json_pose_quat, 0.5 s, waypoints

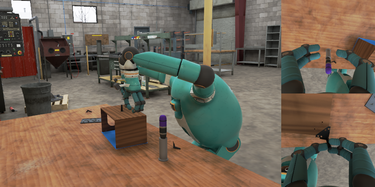R 432 -146 973, -3 -5 -100, 36 -93 3, 0, tips 0 -8 128, 12 10 130, -12 6 129. L 490 420 1030, 0 0 -100, 34 -94 0, 37, tips 0 28 130, 12 -27 131, -12 -27 131. Base. Camera 658 1444 1319, -19 -96 -20, -98 20 -3
{"right": {"position": [0.432, -0.146, 0.973], "rotation": [0.020, 0.982, 0.184, -0.020], "gripper": 0.000, "thumb": [0.000, -0.008, 0.128], "index": [0.012, 0.010, 0.130], "middle": [-0.012, 0.006, 0.129]}, "left": {"position": [0.490, 0.420, 1.030], "rotation": [0.002, 0.985, 0.174, -0.001], "gripper": 0.037, "thumb": [0.000, 0.028, 0.130], "index": [0.012, -0.027, 0.131], "middle": [-0.012, -0.027, 0.131]}, "base": [0.000, 0.000, 0.000]}

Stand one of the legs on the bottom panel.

{"right": {"position": [0.431, -0.138, 0.951], "rotation": [0.017, 0.981, 0.191, -0.021], "thumb": [0.000, -0.006, 0.127], "index": [0.012, 0.006, 0.128], "middle": [-0.012, 0.007, 0.129]}, "left": {"position": [0.490, 0.420, 1.031], "rotation": [0.003, 0.985, 0.173, -0.001]}}
